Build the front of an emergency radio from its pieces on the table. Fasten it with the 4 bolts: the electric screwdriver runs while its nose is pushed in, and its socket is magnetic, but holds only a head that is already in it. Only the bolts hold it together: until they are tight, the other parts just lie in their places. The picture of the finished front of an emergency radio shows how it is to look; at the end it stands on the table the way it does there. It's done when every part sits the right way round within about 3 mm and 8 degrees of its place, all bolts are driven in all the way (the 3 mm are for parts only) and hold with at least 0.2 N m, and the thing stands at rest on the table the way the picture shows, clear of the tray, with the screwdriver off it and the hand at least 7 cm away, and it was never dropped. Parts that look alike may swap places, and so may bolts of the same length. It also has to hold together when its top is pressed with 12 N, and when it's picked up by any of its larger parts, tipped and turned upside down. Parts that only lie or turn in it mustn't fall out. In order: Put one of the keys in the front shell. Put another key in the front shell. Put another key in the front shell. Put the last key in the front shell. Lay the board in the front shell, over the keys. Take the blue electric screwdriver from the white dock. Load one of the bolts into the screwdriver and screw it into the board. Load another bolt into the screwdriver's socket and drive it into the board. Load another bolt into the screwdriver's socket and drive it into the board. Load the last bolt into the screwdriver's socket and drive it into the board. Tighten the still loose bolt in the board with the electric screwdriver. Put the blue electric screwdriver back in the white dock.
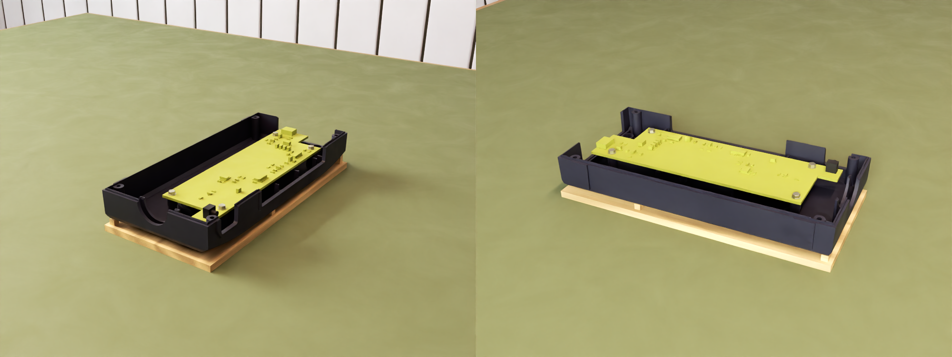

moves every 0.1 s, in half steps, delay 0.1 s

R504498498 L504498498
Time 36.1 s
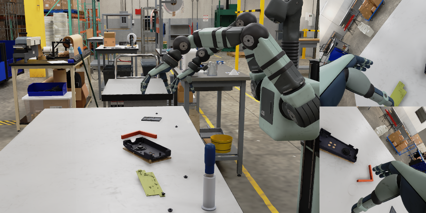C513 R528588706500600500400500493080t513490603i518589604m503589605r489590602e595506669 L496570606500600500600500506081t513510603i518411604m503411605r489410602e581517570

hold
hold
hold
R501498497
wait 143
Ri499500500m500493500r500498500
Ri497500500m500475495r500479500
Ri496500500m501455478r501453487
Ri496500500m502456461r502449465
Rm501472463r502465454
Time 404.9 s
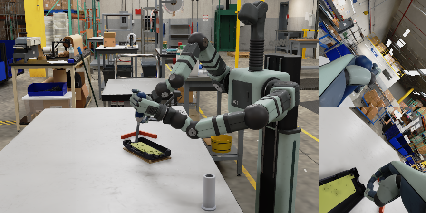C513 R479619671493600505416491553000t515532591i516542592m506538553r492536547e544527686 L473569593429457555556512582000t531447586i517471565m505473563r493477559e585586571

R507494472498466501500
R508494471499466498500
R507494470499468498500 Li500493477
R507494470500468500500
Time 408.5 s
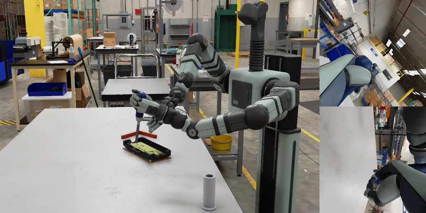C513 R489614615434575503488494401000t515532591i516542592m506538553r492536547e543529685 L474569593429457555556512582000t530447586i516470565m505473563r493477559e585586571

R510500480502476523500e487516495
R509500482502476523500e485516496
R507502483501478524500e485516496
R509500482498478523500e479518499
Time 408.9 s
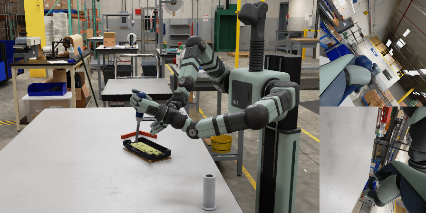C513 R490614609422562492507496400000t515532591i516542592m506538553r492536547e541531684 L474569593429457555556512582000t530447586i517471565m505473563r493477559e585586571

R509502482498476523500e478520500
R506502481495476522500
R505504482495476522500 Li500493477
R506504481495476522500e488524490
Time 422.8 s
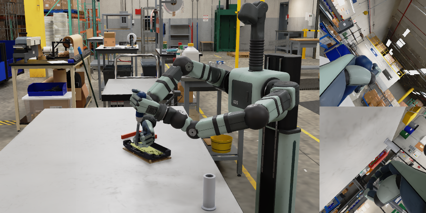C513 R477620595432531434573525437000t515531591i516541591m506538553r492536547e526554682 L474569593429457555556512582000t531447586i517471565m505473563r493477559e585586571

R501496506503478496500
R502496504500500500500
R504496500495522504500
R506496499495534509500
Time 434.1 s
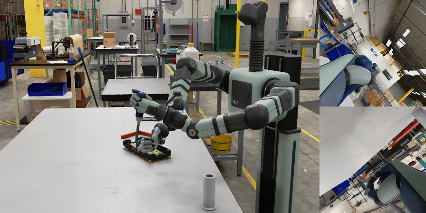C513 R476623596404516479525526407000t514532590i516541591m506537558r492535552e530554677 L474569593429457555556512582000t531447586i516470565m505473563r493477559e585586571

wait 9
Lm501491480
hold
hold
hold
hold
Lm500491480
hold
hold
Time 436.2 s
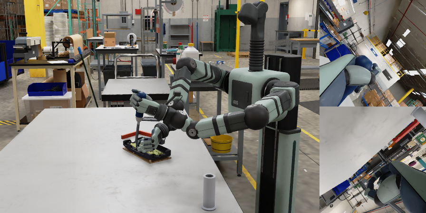C513 R476623596404516479525526407000t514532590i516541591m506537558r492535552e530554677 L474569593429457555556512582000t531447586i516470565m505473563r493477559e585586571

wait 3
Lt497490494
hold
hold
Lr498487480
hold
Lm500491480
hold
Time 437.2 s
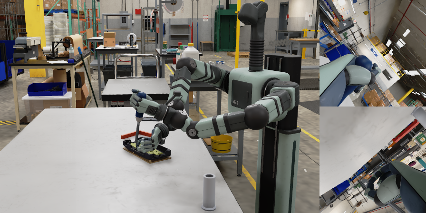C513 R476623596404516479525526407000t514533590i516541591m506537558r492535552e530554677 L474569593429457555556512582000t530447587i516470565m505473563r492477559e585586571

Li501493477
hold
R506498504
R511500508i500499499 Lr499487480
R517500516t501500500i500502500m499500502r500499501e493498508
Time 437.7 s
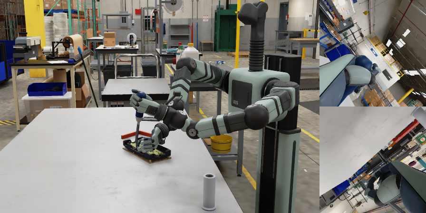C513 R476623596404516479525526407000t514532590i516541591m506537558r492535552e530554677 L474569593429457555556512582000t530447587i517471565m505473563r492477559e585586571

R519500529t500497500i499507500r500499503
R520496541t500495501i499510501m500501503r500499503
R522488545m500500502r500500503 Lt498490494
R518476540t500497500m500500502
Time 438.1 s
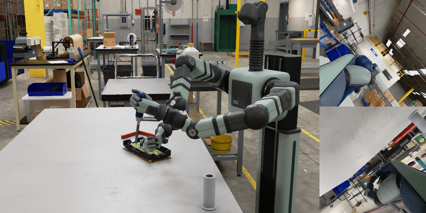C513 R480623601404516479525526407000t514530590i516547591m505537560r492534554e529551680 L474569593429457555556512582000t530447587i517471565m505473563r493477559e585586571

R510468531
R506470517 Lt498490493
R504476507 Li500493477
R502486504 Lr500487480
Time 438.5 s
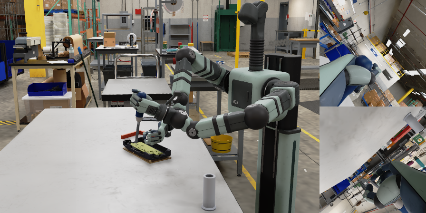C513 R483617607404516479525525407004t514528590i515551592m505537562r492534556e530544684 L474569594429457555556512582000t530447587i517471565m505473563r493477559e585586571

hold
hold
hold
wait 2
Lr499487480 B497494500
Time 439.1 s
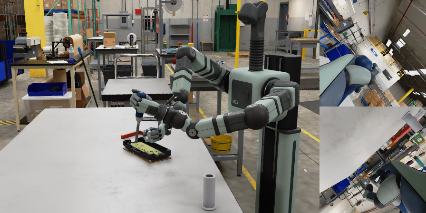C513 R483616608404516479525525407004t514528590i515551592m505537562r492534556e530542685 L474569593429457555556512582000t530447586i516470565m505473563r493477560e585586571

B492483500
B486470500
B481459499
B477451499
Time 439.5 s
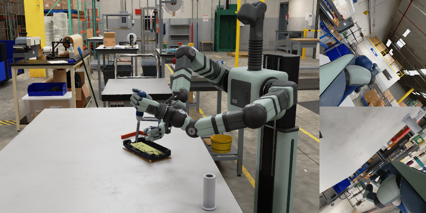C513 R483616617404516479525526407004t514528590i515551592m505537562r492534556e530542692 L473570602429457555556512582000t530447586i516470565m505473563r493477560e585586578

Lr498487480 B475446499
B474444500
B475446500
B478452500
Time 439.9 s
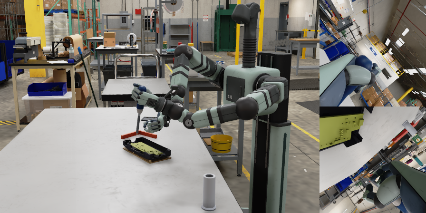C513 R481616643404516479525525406004t514528590i515551592m505537562r492534556e529542717 L472569630429457555556512582000t530447586i516470565m505473563r493477559e584586603

B482460499
B486471499
B492483500
hold
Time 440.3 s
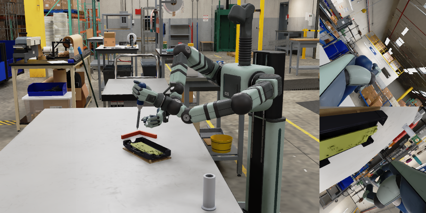C513 R481616662404516479525525406004t514528590i515551592m505537562r492534556e529543737 L471569648429457556556512582000t530447586i516470565m505473563r493477559e583586623

hold
Li501493477
hold
Lr499487481
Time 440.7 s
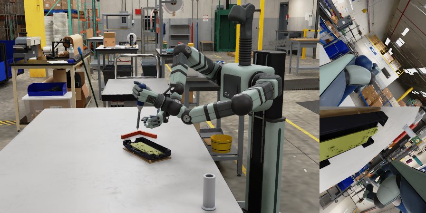C513 R481616660404517479525526407004t514528590i515551592m505537562r492534556e529543738 L472570646429457555556512582000t530447586i516471565m505473563r493477559e583586624

hold
hold
hold
hold
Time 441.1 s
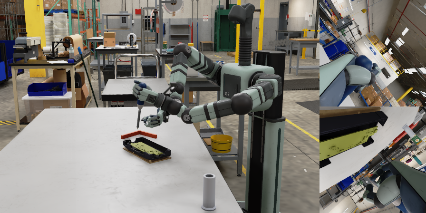C513 R481616661404516479525525406004t514528590i515551592m505537562r492534556e529542738 L472569647429457555556512582000t531447586i517471565m505473563r493477560e583586624

hold
hold
Li500493477
hold
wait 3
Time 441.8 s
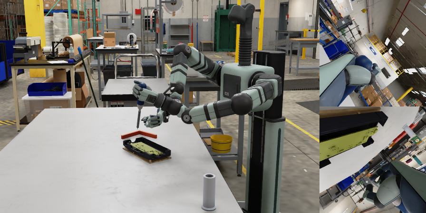C513 R481616661404516479525526407004t514528590i515551592m505537562r492534556e529542738 L472569647429457555556512582000t531447586i516470565m505473563r493477560e583586624

hold
R498496505498502496500
R495496507497506490500 Lr500487480
R490498512497510484500
R486498513496514478500
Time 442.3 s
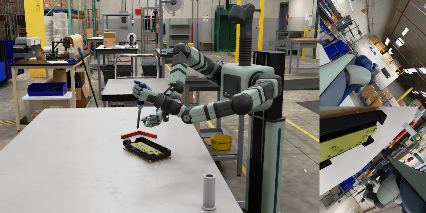C513 R480616662404521482523523406004t514528590i515551592m505537562r492534556e528542739 L472569647429457555556512582000t531447586i516470565m505473563r493477560e583586624

R484498517495516471500
R481498520494518470500 Lr499487480
R481500520491518469500
R480502519491516469500
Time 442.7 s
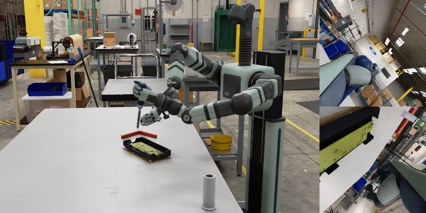C513 R476617665409540492515515402004t514528590i515551592m505537562r492534556e525542744 L472569647429457555556512582000t531447586i516470565m505473563r493477560e583586624

R481502520491516469500
R481504520490514469500
R481504520490514471500
R480506519490514469500
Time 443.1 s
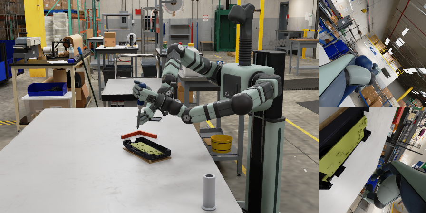C513 R472619669420560498507506400004t514528590i515551592m505537562r492534556e521543749 L472569647429457555556512582000t531447586i516470565m505473563r493477560e583586624

R480504519488512470500 Lr498487480
R479506521486512471500e474524533
R477508522485512469500
R476508523485512469500
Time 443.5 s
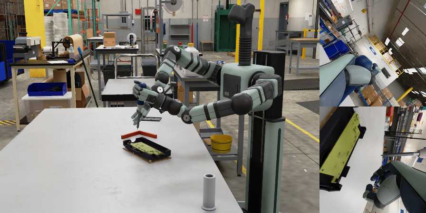C513 R468621673435576499497496400004t514528590i515551592m505537562r492534556e517546756 L472569647429457555556512582000t531447586i516470565m505473563r493477559e583586624

R478508524485510469500 Li501493477
R480508523482510469500 L500496504
R480510523482510469500 L499498512497500499500m501491480
R478512524481508471500 L494500523495502498500
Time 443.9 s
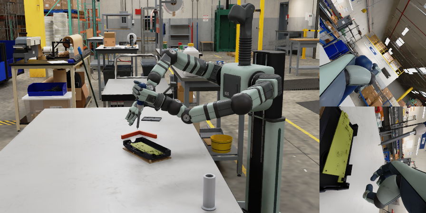C513 R463623678454589494487486402004t514528590i515551592m505537562r492534556e513551763 L471569647429457555556512582000t531447586i517471565m505473563r493477559e583586624

R477512522481506471500 L485504538493504495500
R478514524480506472500 L481510552490504494500
R478514524480506472500 L476516561488504493500m500491480
R479516526481506474500 L473522567487506491500
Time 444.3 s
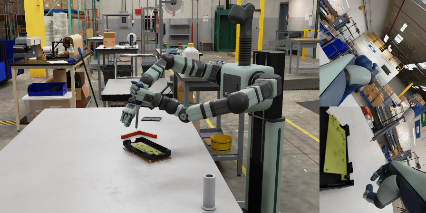C513 R459627682473595482478476405004t514528590i515551592m505537562r492534556e509558770 L468572656429463560559515580000t531447586i517471565m505473563r493477559e580585627

R482514522481504478500 L471526568487506491500i500493477r499487480
R486512518485502483500 L471532568485506492500
R490508512489502487500 L474536566486506494500
R495504507492502493500 L477540558488504493500
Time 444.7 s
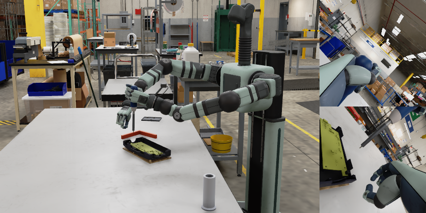C513 R455630686488595471471469410004t514528590i515551592m505537562r492534556e507565775 L461579671430473566563519575000t531447586i516471565m505473563r493477559e573585634

L483540542490502494500
L489538528494502496500
L496536515
L501528506497500499500e494528516
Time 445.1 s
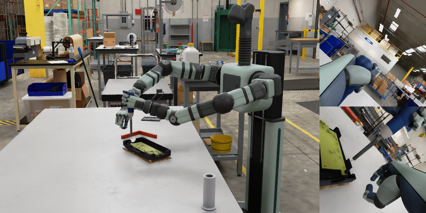C513 R454631687489594469469467411004t514528590i515551592m505537562r492534556e507567776 L457588679430479569565522572000t531447586i516470565m505473563r493477559e568589641

L502518504
L504508503
L505502502
hold
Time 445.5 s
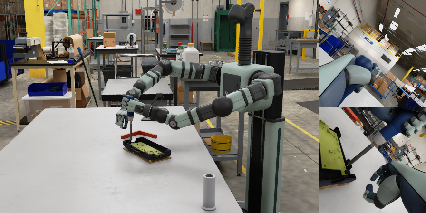C513 R454631686489594469470467411004t514528590i515551592m505537562r492534556e507567776 L457592680430480569565522572000t531447586i516470565m505473563r493477559e567593643

hold
Lt497490494
hold
hold
hold
hold
Lm500491480
Lr500487480
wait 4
Lt498490494
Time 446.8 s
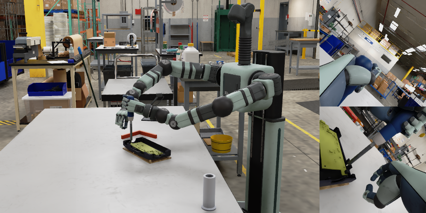C513 R454631686489594469470467411004t514528590i515551592m505537562r492534556e507567776 L457592680430480569565522572000t530447587i516470565m505473563r493477560e567593643

Lr499487480
Li501493477
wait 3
Lr498487480
hold
Lt498490493
hold
Li500493477
hold
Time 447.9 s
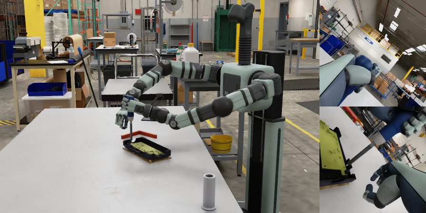C513 R454631686489594469470467411004t514528590i515551592m505537562r492534556e507567776 L457592680430480569565522572000t531447586i516471565m505473563r493477559e567593643

hold
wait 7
Lr499487481
hold
hold
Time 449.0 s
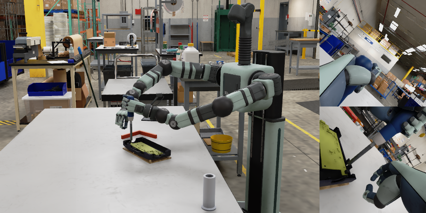C513 R454631686489594469470467411004t514528590i515551592m505537562r492534556e507567776 L457592680430480569565522572000t531447586i516470565m505473563r493477560e567593643

L502498499
L504500498
L504504498
L504508498502500499500
L504508498
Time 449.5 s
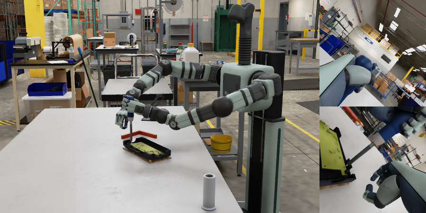C513 R454631686489594469470467411004t514528590i515551592m505537562r492534556e507567776 L457593680430480569565522572000t531447586i516470565m505473563r493477560e567593643

L504504500
L503500501
hold
hold
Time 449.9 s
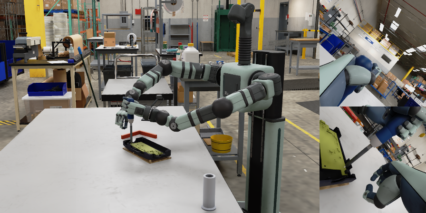C513 R454631686489594469470467411004t514528590i515551592m505537562r492534556e507567776 L457595679430480569565521573000t531447586i516470565m505473563r493477560e567594643

Lt497490494
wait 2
L504498500
L504500500r500487480
hold
